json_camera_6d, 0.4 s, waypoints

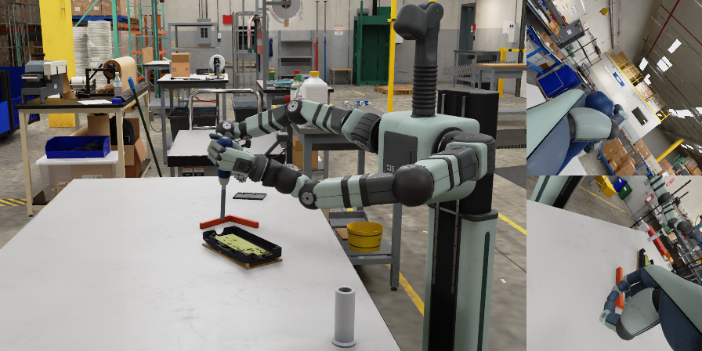R -75 26 2162, 4 99 14, 40 11 -91, 0, tips 15 32 91, 17 42 92, 6 38 53, -8 37 47. L -124 -82 1462, -72 -51 47, 60 -10 79, 0, tips 30 -53 87, 16 -30 65, 5 -27 63, -7 -23 60. Base. Camera 589, -1 -98 -22
{"right": {"position": [-0.075, 0.026, 2.162], "rotation": [0.916, -0.094, 0.391, 0.400, 0.114, -0.910], "gripper": 0.000, "thumb": [0.015, 0.032, 0.091], "index": [0.017, 0.042, 0.092], "middle": [0.006, 0.038, 0.053], "ring": [-0.008, 0.037, 0.047]}, "left": {"position": [-0.124, -0.082, 1.462], "rotation": [0.357, -0.854, -0.378, 0.598, -0.102, 0.795], "gripper": 0.000, "thumb": [0.030, -0.053, 0.087], "index": [0.016, -0.030, 0.065], "middle": [0.005, -0.027, 0.063], "ring": [-0.007, -0.023, 0.060]}, "base": [0.000, 0.000, 0.000]}

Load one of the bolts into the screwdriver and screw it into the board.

{"right": {"position": [-0.073, 0.026, 2.133], "rotation": [0.915, -0.043, 0.401, 0.403, 0.122, -0.907], "gripper": 0.001, "thumb": [0.016, 0.042, 0.085], "index": [0.018, 0.032, 0.084], "middle": [0.006, 0.038, 0.054], "ring": [-0.008, 0.037, 0.047]}, "left": {"position": [-0.119, -0.083, 1.452], "rotation": [0.367, -0.852, -0.373, 0.597, -0.092, 0.797], "gripper": 0.000, "thumb": [0.028, -0.063, 0.080], "index": [0.017, -0.037, 0.043], "middle": [0.005, -0.036, 0.041], "ring": [-0.007, -0.036, 0.039]}, "base": [0.000, 0.000, 0.000]}
